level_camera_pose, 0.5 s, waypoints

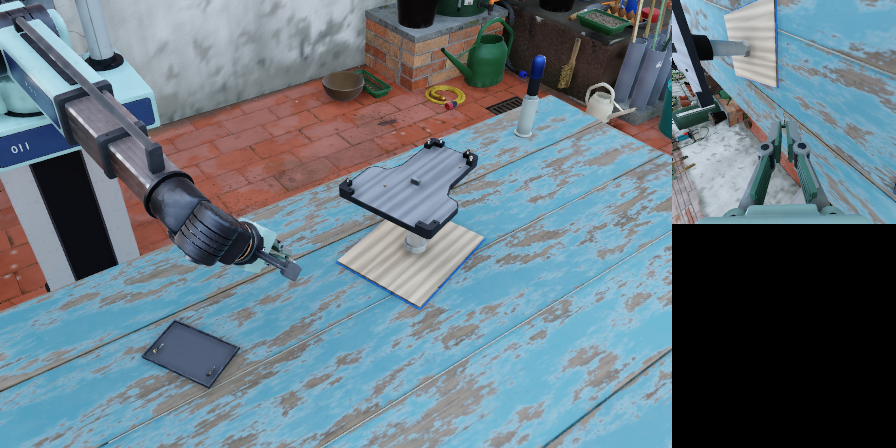R -97 720 764, 37 73 58, -42 69 -59, 6. Base. Camera 878, 0 65 76, 100 0 0
R476680441537573558458569441006 B500500500

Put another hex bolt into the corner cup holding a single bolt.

R489670454540549578429570493000
